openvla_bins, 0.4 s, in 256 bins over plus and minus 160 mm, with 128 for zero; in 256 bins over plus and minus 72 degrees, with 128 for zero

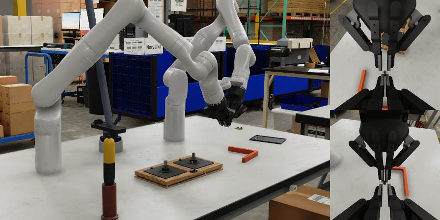R 228 42 1773, 32 63 71, 87 10 -49, 11. L 252 43 1818, -30 89 -35, -87 -10 49, 2. Camera 1275, 1 -98 -18

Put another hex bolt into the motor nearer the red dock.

130 130 131 128 128 128 33 128 128 128 128 128 128 0
